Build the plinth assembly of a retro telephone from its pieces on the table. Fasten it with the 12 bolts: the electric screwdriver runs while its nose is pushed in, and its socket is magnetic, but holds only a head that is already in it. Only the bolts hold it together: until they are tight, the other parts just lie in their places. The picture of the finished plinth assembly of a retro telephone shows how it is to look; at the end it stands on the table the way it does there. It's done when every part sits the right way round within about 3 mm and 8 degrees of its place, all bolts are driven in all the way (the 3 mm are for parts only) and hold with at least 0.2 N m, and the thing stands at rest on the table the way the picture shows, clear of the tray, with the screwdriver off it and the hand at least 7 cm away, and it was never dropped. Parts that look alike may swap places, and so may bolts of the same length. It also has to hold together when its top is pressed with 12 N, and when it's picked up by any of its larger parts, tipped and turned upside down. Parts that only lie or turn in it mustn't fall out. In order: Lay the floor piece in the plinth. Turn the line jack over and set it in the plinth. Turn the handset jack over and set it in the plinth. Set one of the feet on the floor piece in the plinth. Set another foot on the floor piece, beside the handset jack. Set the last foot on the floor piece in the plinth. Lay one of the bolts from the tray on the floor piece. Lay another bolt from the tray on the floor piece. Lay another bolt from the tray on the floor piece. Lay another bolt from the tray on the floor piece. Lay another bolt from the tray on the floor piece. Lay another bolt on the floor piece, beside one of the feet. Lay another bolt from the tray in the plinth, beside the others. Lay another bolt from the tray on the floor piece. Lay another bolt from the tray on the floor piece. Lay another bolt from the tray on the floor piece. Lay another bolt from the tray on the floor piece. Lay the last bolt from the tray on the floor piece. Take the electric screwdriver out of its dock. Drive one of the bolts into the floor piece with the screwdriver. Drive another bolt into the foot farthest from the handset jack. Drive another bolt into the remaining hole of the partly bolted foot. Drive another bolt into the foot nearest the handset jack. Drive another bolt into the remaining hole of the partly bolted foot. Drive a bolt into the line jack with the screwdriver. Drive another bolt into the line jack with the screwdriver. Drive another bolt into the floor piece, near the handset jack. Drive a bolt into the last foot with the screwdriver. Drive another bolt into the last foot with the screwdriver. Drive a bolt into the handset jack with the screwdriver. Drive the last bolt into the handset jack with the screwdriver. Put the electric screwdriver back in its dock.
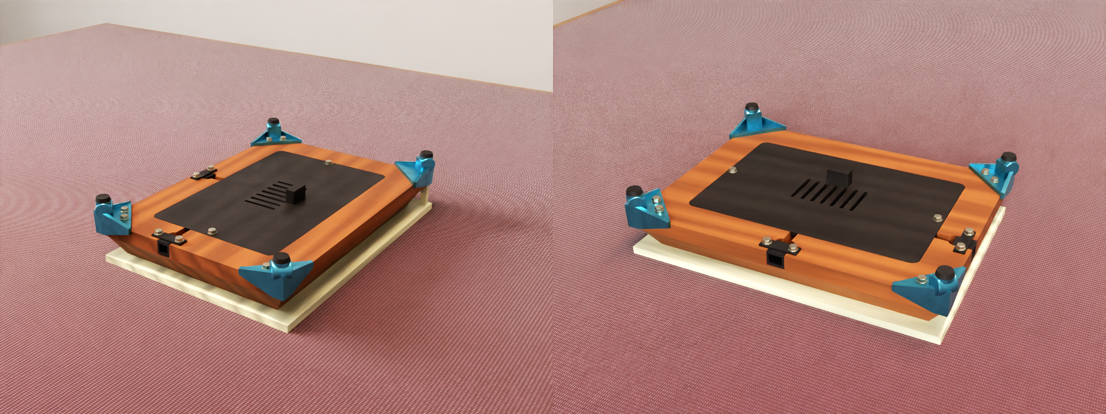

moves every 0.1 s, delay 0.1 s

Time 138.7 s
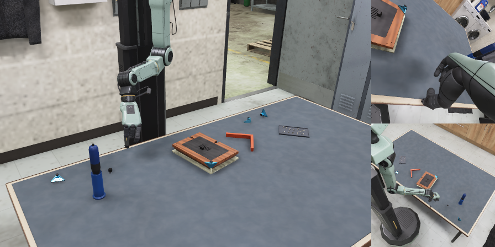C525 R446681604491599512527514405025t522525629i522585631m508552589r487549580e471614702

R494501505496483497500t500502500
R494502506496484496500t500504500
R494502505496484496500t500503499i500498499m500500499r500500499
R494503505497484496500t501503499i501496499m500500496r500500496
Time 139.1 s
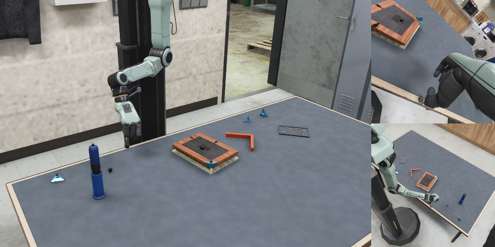C525 R443681606495600503551506414022t522527629i523583631m508552589r487549580e470614700

R493503505497483496500t500501500i500501500m500500501r500499500
R493503506497483497500i500502500r500500501
R493502505496484497500
R494503505496484496500
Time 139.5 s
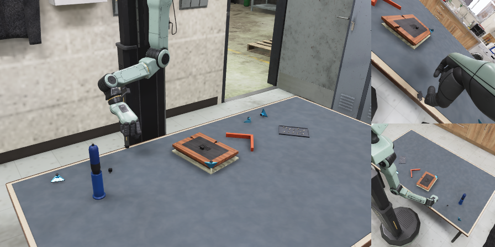C525 R441682608500600497571498430019t522529629i523583630m508552589r487548579e467614694

R493503505497483496500
R493503505497483497500
R494503505497484497500
R494504505497484496500
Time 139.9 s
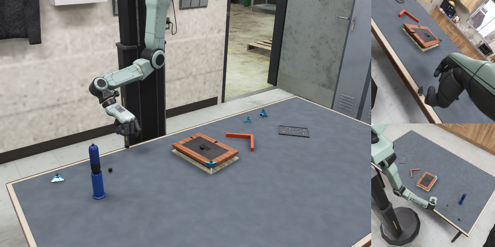C525 R438684611507599491586490451019t522529629i523583630m508552590r487549579e461613688

R494504504497484496500
R494505504497484497500
R495507503498487498500
R497507502499491498500
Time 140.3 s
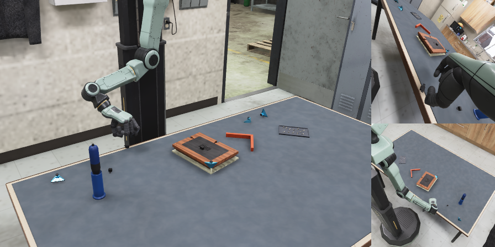C525 R435686613515598488595482474019t522529629i523583630m508552590r487549579e454611681

R498504501
R499501501500499500500
hold
hold
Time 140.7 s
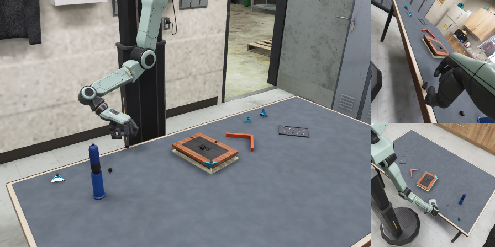C525 R434688613518598488596480482019t522529629i523583630m508552590r487549579e450610678

hold
hold
hold
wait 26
R501504500
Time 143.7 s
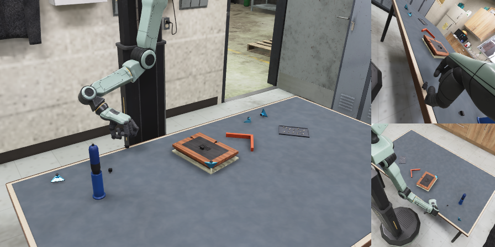C525 R434687613518598488596481482019t522529629i523583630m508552590r487549579e450610678

R502511499499500500500
R503515499
R502515499
R502512500
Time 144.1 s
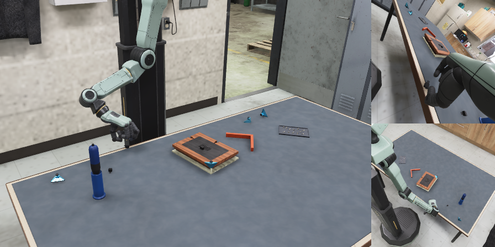C525 R435692613518598487596480482019t522529629i523583630m508552590r487549579e450610677

R502509500
R501507500
R501507499
R501505499
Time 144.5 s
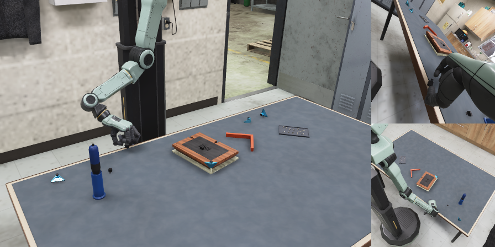C525 R436696613518598487596480482019t522529629i523583630m508552590r487549579e449609676

R500502500
hold
hold
hold
Rt500501500
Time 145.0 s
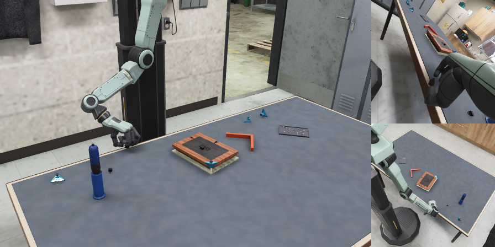C525 R436697613518598487596480482019t522529629i523583630m508552590r487549579e448609675

Rt500504500i500497501
Rt500505500i500496501
Ri500495500
Ri501494500
Rt500502500i501495500
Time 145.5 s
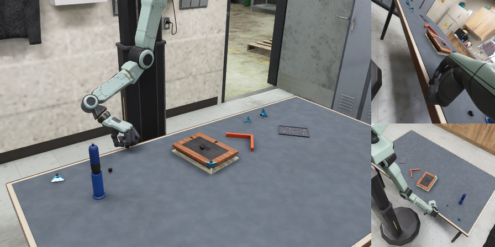C525 R436698613518598487596480482013t522534629i523579631m508552590r487549579e448609675

Rt500497499i500499499
Rt500500498i500498498m500500498r500500499
R500501500t500502498i500497498m500499496r500500496
hold
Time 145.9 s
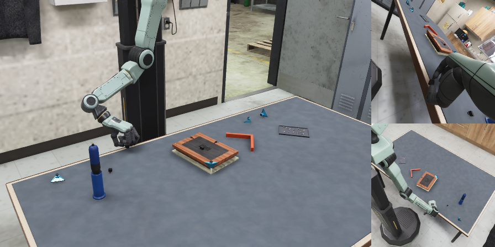C525 R436697613517598487596480482012t522533628i524576630m508552589r487549579e448609675

Ri501497499m500500496r500500496
Rt500501500m500500496r500500497
Rt500501500i500496499m500500496r500500497
Rm500500496r500501497
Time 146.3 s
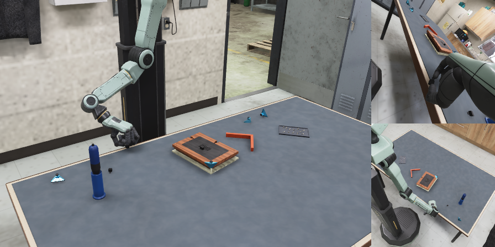C525 R436697613517598487596480482010t522535627i524575629m508552584r487549574e448609675

Ri500497500m500500497r500501497
Rm500501497
Rr500501498
Rm500501498
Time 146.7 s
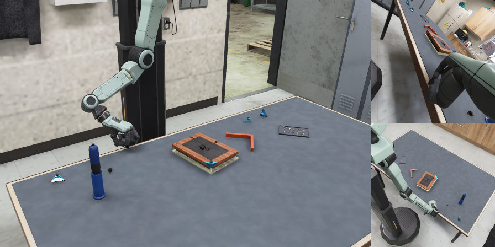C525 R436697613517598487596480482010t522535628i524575630m508552579r487550570e448609675

hold
hold
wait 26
R500499500
R500495500t500501500
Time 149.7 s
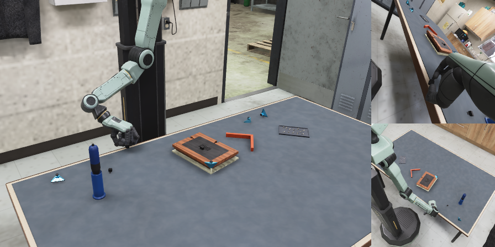C525 R436697613518598487596480482010t522535628i524575630m508553578r487550569e448609675

R501489500500501500500
R503485500
R513481500501502500500
R526478500501505500500
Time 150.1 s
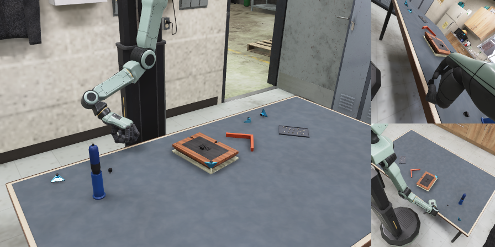C525 R437692613517598487596481481010t522535629i524575630m508553578r487550569e451610678

R538478501502507501500
R546482501503509501500
R551487501503510500500
R552490501502510499500
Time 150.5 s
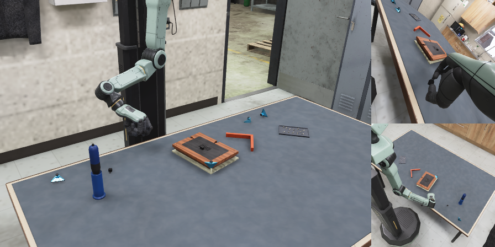C525 R454683613514598489594484469010t522535629i524575630m508553578r487550569e463613689

R552492501502510499500
R552494501502510500500i501497498
R551495500502510500500
R550495500502510499500
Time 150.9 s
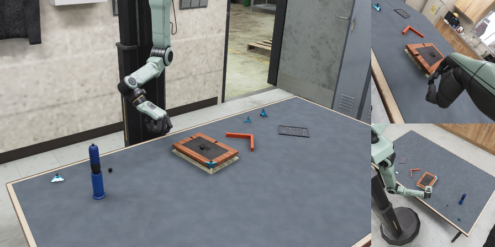C525 R477680613511599492588487455010t522535629i524575630m508553578r487550569e472614703

R549495499501509499500
R547496499501509499500i500497499
R545498498502509499500
R544499498502509499500
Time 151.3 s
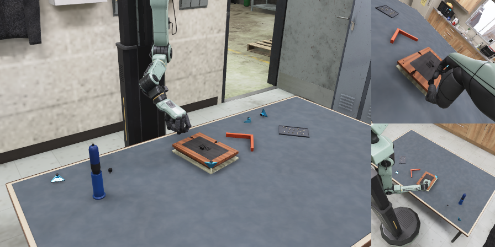C525 R498678613510599494581489442010t522535629i524575630m508553578r487550569e471613712

R544499498501509499500
R544500499501509499500
R545500500502509500500
R546502500502509500500
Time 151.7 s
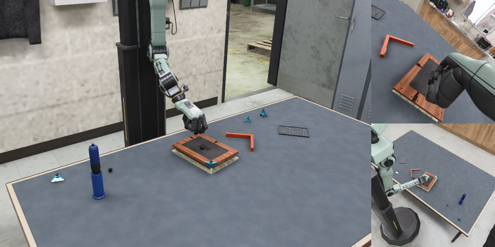C525 R517678612508600497572492432010t522535629i524575630m508553578r487550569e466613713

R547504499501509499500
R542506499501507499500
R532506500501505499500
R520505500501504499500
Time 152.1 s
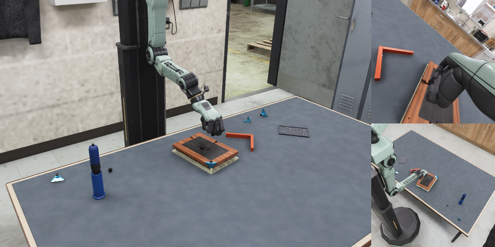C525 R536680612508600499564494423010t522535629i524575630m508553578r487550569e465614706

R509502500
hold
hold
hold
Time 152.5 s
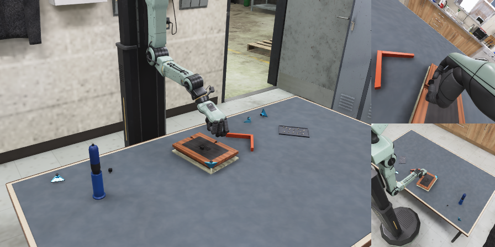C525 R540680612508600499562494421010t522535629i524575630m508553578r487550569e466614704

hold
hold
hold
hold
hold
hold
hold
hold
hold
hold
hold
hold
hold
Rt500502499
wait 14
R500501500500500501500
R501503500502500503500
R502505500503500505500
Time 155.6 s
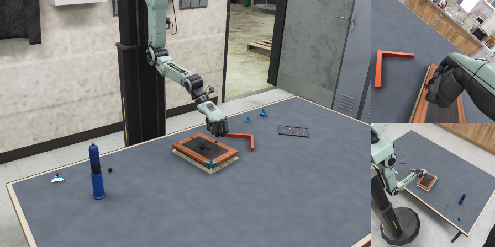C525 R540681612508600499562494422010t522535629i524575630m508553578r487550569e466614704

R502506499503500507500
R502506499504499507500
R502506500504499507500
R502505500503500506500
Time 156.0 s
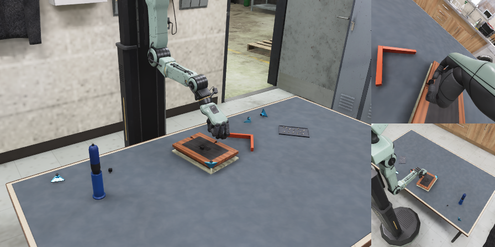C525 R540683612499600504562504422010t522535629i524575630m508553578r487550569e469614699

R501504500503500505500
R501502499503500504500
R500502500503500503500
R500503500504500503500
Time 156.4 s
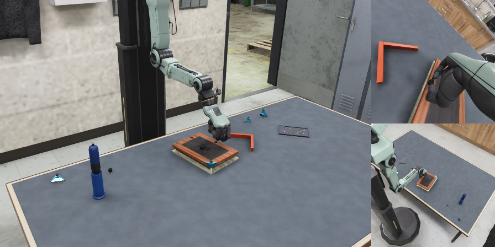C525 R540685612491599509562513422009t522535629i524575630m508553578r487550569e472614695

R500502499503500503500
R500502499503500503500
R500504500
R501504500
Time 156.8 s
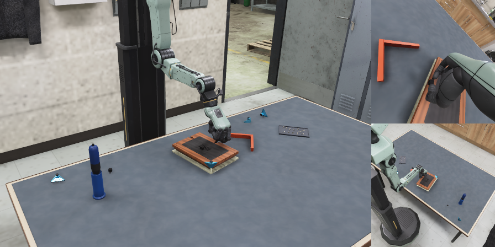C525 R540686612486598514561519423009t522535629i524575630m508553578r487550569e474614692

R501502500t499502498
R501501499
hold
R501501499499500499500t500501499
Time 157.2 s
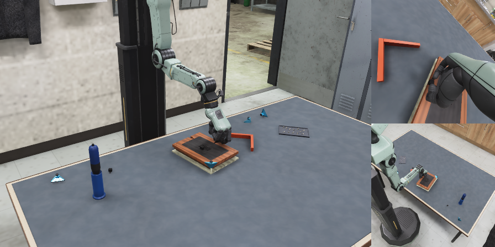C525 R540688612486598514561520423009t522536628i524575630m508553578r487550569e475614691

R500501500497500497500
R500500500496500496500
R500501500495500495500
R499501500495500495500
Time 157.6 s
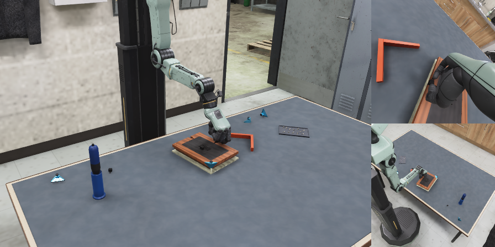C525 R540688612489599511562515423010t522535629i524574630m508553578r487550569e473614693

R499501500495500495500
R499501501495500495500
R499501501495500496500i500498499
R499501501497500497500
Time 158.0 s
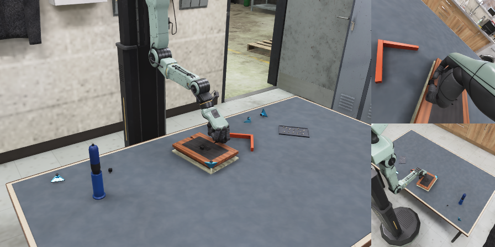C525 R540688612497600503562505422010t522535629i524574630m508553578r487550569e469614698

hold
R500500500
hold
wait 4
R500500500499500500500
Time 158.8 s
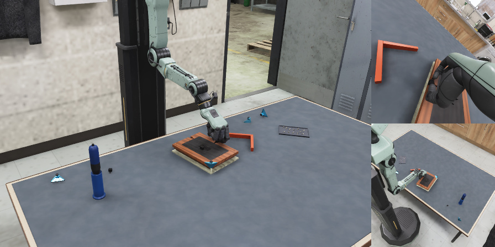C525 R540689612500600501562501422010t522535628i524575630m508553578r487550569e468614700

hold
hold
hold
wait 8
R500501500499500499500
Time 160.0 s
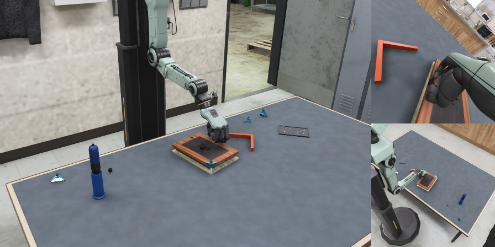C525 R540689612500600500563500422010t522535628i524575630m508553578r487550569e468614700

R499502500
R499502500499500499500
R500502500499500498500
R500502500499499498500
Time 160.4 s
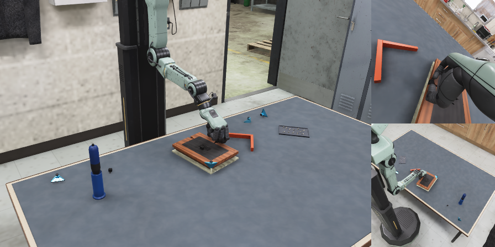C525 R540689612501600498563498422010t522535628i524575630m508553578r487550569e467614701

R499501500
R499501499499500500500
R499501499
R499501500
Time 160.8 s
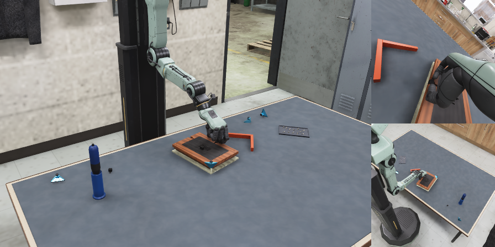C525 R540690612503600497563496422010t522535628i524575630m508553578r487550569e467614701

R499501500
R500501500
Rt499501499
hold
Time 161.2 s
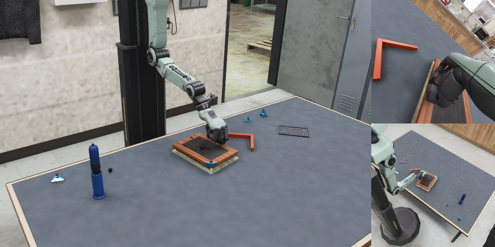C525 R539690612503600497563496422010t522535628i524575630m508553578r487550569e467614702

hold
hold
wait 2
Rt500501500i500499500
Rt500499500i500501500
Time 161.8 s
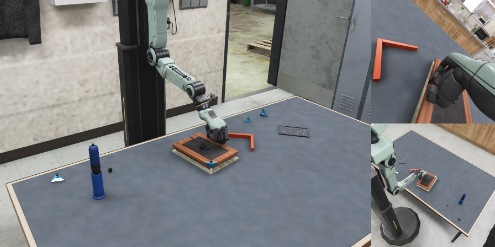C525 R540690612503600497563496422010t522535628i524575630m508553578r487550569e467614701

hold
Rt500498500i500502500
Rt500498500
Rt500495500i499505500
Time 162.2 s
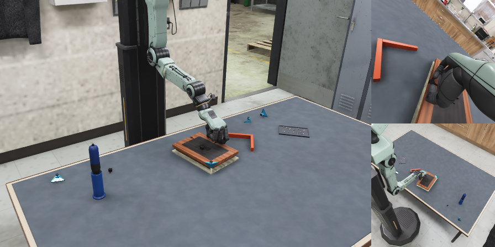C525 R540690612503600497563496422012t522534628i524576630m508553578r487550569e467614701

Rt500494500i499508500m500499504r500499504
Ri499508500m500500507r500499506
Rt500499500i499504500m500499508r500499507
R500499500i500502500m499500508r500499507
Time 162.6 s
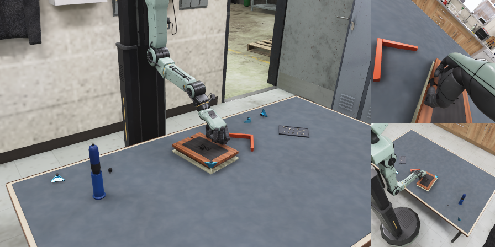C525 R540690612503600497563496422021t522528628i523584630m508553583r487549574e467614701

R500495500i500499500
R499490500t501502500i501497500m500500501r500500501
R499486500t501503500i501496499m500500496r500500496
R500484500t500503499i500497499
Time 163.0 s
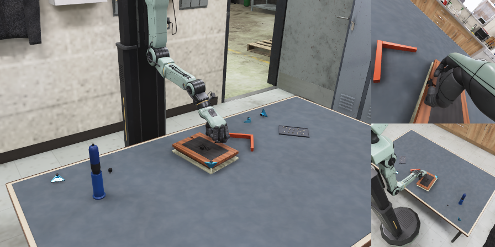C525 R539687612503600497563496422019t522529628i523583630m508552588r487549579e467614702

R500484500t500500501i500501501m500500502r500500502
R500487500
R500493500t500498501i500502501
hold
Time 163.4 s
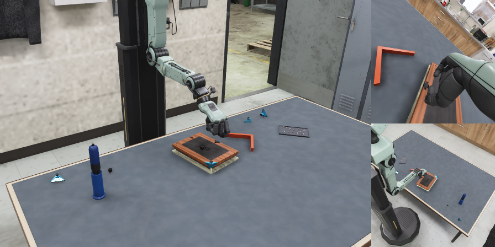C525 R539681612503600497563496422018t522530629i523583631m508552589r487549579e466614703

R500500500
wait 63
Ri499501501
Rt501495507i498507509
Rt501482517i497522518
Rt498468518i497534515
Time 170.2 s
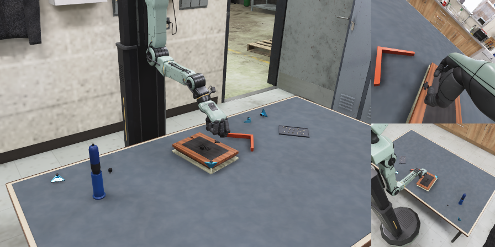C525 R539681612503600497563496422022t523528631i522586634m508552589r487549580e466614703

Rt498468510i499529506
Rt498478501i500514500
Rt498490499i501503500
Ri501503499
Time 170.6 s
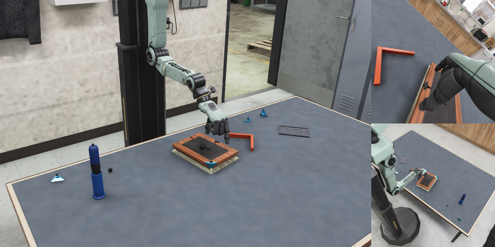C525 R539681612503600497563496422077t521492648i519623649m508552589r487549580e466614703

Rt499498500
hold
R500498500
R501493500
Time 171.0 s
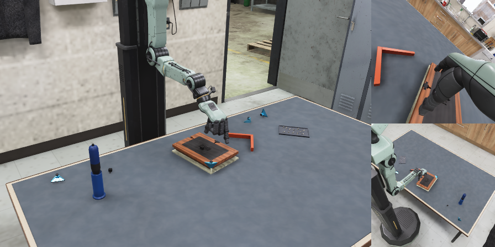C525 R539681612503600497563496422080t519487647i520621650m508552589r487549580e466614703

R499487499500501500500t500504501i499498500
R493483498500504498500t500508501i499495500
R486482495499507496500t500511501i499493500
R478485490498511495500t500510501i500495499
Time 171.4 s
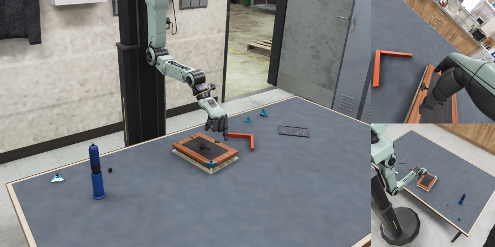C525 R538676611504600497561495421074t519490648i520614651m508552589r487549580e465614704

R473489486497515494500t500507499
R470494483497516494500t500506499i500496499
R470497481497516493500t500508499i500493499
R472499479497516493500t500509500i500491500
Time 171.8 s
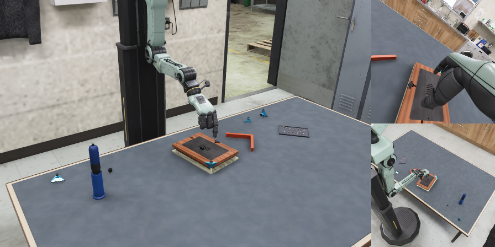C525 R527670605512599492543487411058t520503649i519608650m508552589r487549580e463613710

R473500477497516494500t500510500i500490500
R473501476497516494500t500511500i500490500
R473502476496517494500t500510500i500489500
R473502476496517494500t500510500i500489500
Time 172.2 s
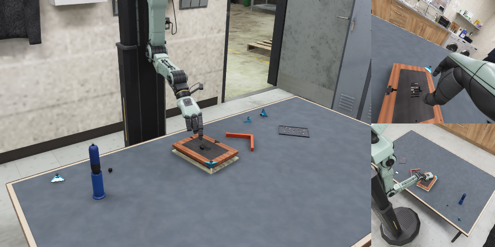C525 R516670595520597484519481404040t520515649i519595650m508552589r487549580e464613712

R473502477497516494500t500509500i501489500
R473502479497516493500t500510500i500494500
R473503480496517493500t500509500i500494500
R472504481496517494500t500501499i500496499
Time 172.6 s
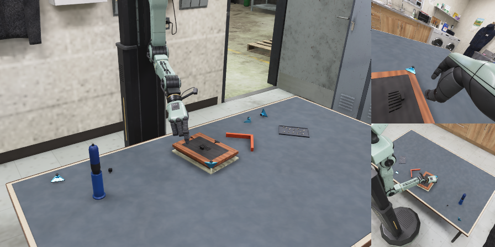C525 R504671585525593475492476403021t519527649i520583650m508552589r487549580e466613711

R472505482497516494500t500504499i501491499m500500497r500500497
R471505484497516494500t500504499i501492499m500500496r500500496
R469505487497517494500i501494499m500500496
R468505491497517494500t500503499m500500496r500500497
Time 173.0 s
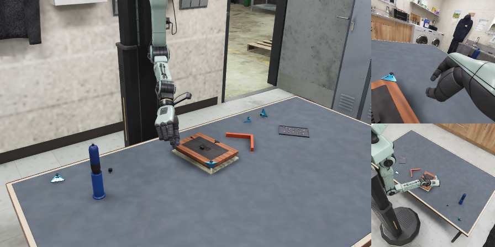C525 R491672576527589464467474409011t520533648i521575649m508552586r487549577e468613708

R467505493497516494500t500499501i499506501m500500503r500500504
R467506496497516494500m500500506
R467505497496517494500
R466506500497517494500
